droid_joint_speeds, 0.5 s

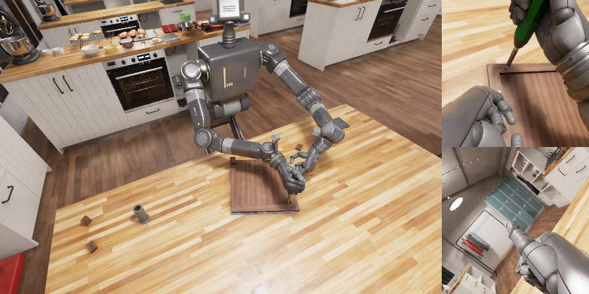R joints 49 10 -52 71 133 42 -8, 716 -30 221, 79 61 1, 61 -79 5, 0, tips 66 95 80, 22 42 73, 5 41 73, -11 38 71, -29 43 75. L joints 60 17 -48 58 85 -77 23, 544 24 107, -60 -53 -60, -80 42 43, 5, tips 17 -33 106, 18 -62 108, 7 -43 74, -10 -40 66, -21 -39 59. Torso joints 283. Base. Camera 1011 -471 850, -68 25 -69, 41 91 -7

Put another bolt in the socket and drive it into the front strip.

[-0.01, -0.01, 0.00, -0.04, -0.05, -0.02, 0.05, 1.00, 0.000, 0.000, 0.000, 0.000, 0.000, 0.000, 0.000, 0.000, 0.000, 0.000, 0.000, 0.000, 0.000, 0.000, 0.000, 0.00, 0.00, 0.00, 0.00, 0.00, 0.00, 0.00, 0.95, 0.000, 0.000, 0.000, 0.000, 0.000, 0.000, 0.000, 0.000, 0.000, 0.000, 0.000, 0.000, 0.000, 0.000, 0.000, 0.000, 0.000, 0.000, 0.000]
